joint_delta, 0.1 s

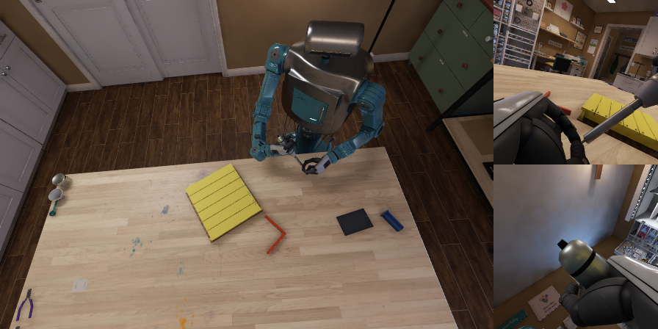R joints 43 -2 -37 69 142 -83 -7, 382 71 269, -88 32 37, 46 77 45, 0, tips 35 64 103, 20 38 68, 6 37 67. L joints -16 16 1 139 36 -41 47, 420 153 111, 38 -80 -47, -92 -37 -11, 0, tips 18 -41 106, 19 -53 107, 7 -45 63. Torso joints 239. Base. Camera 955 301 1157, -32 -32 -89, -62 78 -6

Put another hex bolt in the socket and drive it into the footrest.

R501500500500499500498500t499502499i500507490m500509490 L489476495501472521492500t501496498i500505497
